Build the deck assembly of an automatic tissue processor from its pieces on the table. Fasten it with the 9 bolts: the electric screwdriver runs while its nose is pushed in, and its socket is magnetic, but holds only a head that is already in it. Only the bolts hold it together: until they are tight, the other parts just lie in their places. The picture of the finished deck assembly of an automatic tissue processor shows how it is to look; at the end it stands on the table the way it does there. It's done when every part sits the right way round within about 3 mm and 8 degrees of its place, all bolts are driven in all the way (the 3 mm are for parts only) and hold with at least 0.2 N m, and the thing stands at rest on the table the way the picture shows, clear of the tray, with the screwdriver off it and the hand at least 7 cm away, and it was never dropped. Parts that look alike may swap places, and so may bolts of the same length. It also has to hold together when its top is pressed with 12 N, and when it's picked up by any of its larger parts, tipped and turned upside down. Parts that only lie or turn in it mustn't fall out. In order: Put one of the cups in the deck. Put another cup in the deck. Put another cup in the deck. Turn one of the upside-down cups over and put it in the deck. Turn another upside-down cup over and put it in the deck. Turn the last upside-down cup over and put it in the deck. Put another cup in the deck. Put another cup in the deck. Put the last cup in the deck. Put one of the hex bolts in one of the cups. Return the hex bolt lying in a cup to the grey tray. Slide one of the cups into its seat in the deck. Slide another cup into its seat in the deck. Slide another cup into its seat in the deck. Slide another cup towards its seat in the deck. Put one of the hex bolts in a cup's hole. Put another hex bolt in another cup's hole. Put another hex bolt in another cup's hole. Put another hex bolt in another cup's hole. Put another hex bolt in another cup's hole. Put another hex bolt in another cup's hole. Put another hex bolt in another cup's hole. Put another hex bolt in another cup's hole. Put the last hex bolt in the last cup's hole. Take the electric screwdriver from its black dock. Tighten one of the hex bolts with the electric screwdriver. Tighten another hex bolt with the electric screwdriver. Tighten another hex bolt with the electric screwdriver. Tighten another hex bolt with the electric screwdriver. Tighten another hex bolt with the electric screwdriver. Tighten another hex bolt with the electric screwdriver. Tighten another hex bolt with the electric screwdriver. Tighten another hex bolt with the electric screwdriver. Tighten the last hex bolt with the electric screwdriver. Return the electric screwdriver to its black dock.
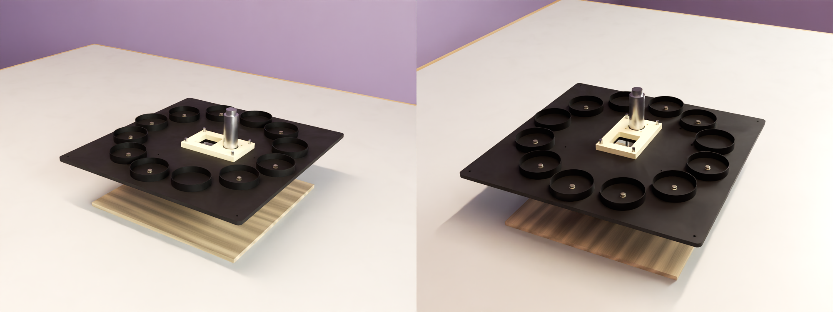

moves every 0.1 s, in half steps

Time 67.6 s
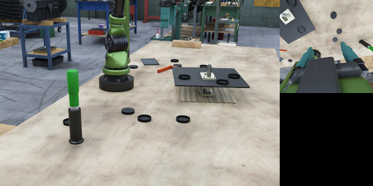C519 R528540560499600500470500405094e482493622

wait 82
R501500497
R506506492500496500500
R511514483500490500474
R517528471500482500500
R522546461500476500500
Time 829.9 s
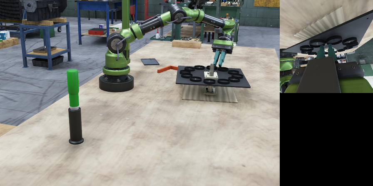C519 R596597639468575441588500452015e544538644

R500490500502496499500
R500488500506486498500
R502490499509476497500
R503494501515464495506
R501496502521454493500
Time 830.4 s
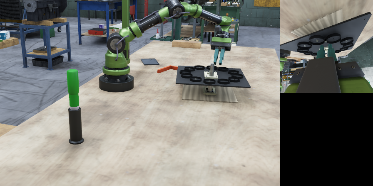C519 R596595639478578442594500465015e540529638

R501498504525446493500e464444432
R502500506528442497500
R502502506528440501500
R501502504528440503500
R503502503528440507500
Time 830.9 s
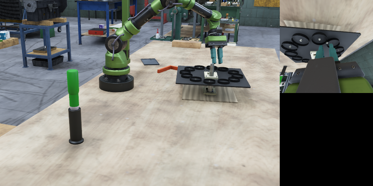C519 R597595640509592463597500524021e530517621

R503502503527438512500e480498437
R503502501526436514500
R503504501525436517500
R501506504521438518500
R501506502517446519500
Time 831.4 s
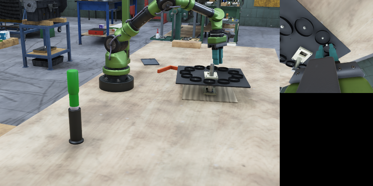C519 R597596641510599490571500571021e528520607

R501506502513458514500
R501506502508472510500
R500504500502486506500
R500502500501494502500
hold
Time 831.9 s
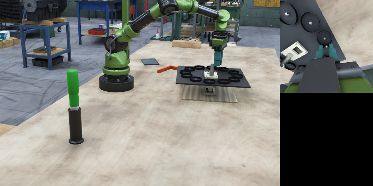C519 R597597641500600500547500588021e530523605

hold
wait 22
R500502500500500500494
R501506502
R501510502500500500492
R500510500
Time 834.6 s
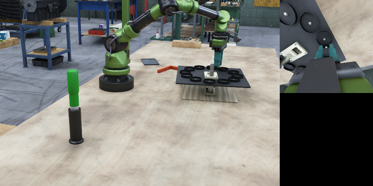C519 R598598642500600500547500588021e530524605

R500508500
R500506500
R500504500
hold
R500502500500500500487
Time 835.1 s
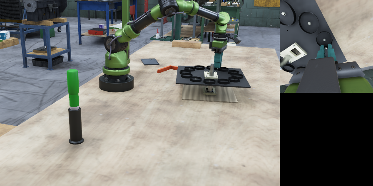C519 R598600641500600500547500588013e531524605

hold
hold
hold
hold
hold
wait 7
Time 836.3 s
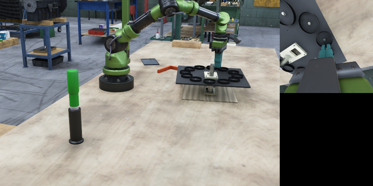C519 R598600641500600500547500588004e531524605

R500500500
R500498500
R499492498e501502496
R499486498
R499478498
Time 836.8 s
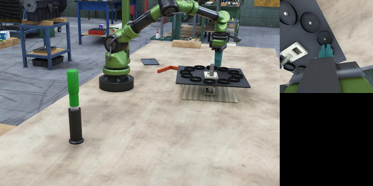C519 R597598641500600500547500588004e530524604

R498466501500502500500
R488460496500506500500
R472458486500514500500
R454468476501522502500
R436484467501530502500
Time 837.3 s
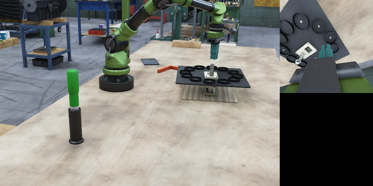C519 R591589638500600500556499583004e523517603

R423498461498536501500
R416508457498540501500e423462473
R414516458501540502500
R416520459501540502500
R420522464500538500500
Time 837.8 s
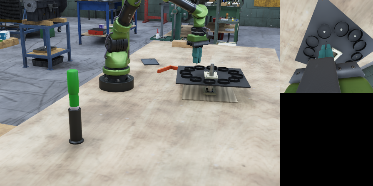C519 R566592626501600500585500553004e502506597

R429524472500534500500
R444524479499526503500
R463520485499518503500
R482516491500510500500
R494512496
